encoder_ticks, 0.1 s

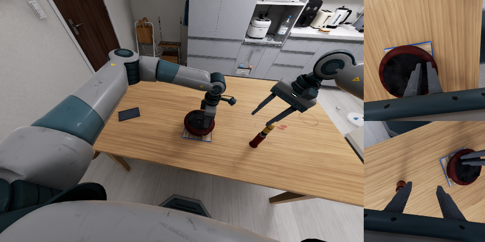R joints 83 58 -75 112 -81 88 -93, 551 -267 1012, 0 27 -96, 53 82 23, 64. L joints 89 11 -101 96 -92 79 -5, 561 -35 889, 0 0 -100, -100 0 0, 14. Torso joints 711. Base. Camera 131 13 1430, 61 13 -78, 20 -98 0
2996,2704,1197,3327,1127,3044,984,64,3066,2179,899,3145,1001,2946,1992,14,711,0,0,2048

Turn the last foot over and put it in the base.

3022,2705,1159,3305,1051,3141,854,64,3064,2178,898,3144,999,2944,1992,7,712,0,0,2048
